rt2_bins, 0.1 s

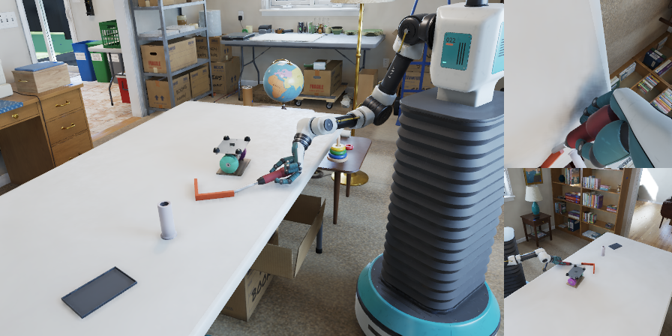R 539 -332 37, 92 -27 -28, 6 81 -59, 22, tips 15 30 124, 24 66 125, 6 69 125, -10 43 56, -22 42 50. Base. Camera 1350 684 682, -52 -74 -43, -81 59 -4

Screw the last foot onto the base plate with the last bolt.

0 130 127 128 128 128 128 234 128 128 128 128 128 128 128 128 128 128 128 128 128 128 128 128 128 128
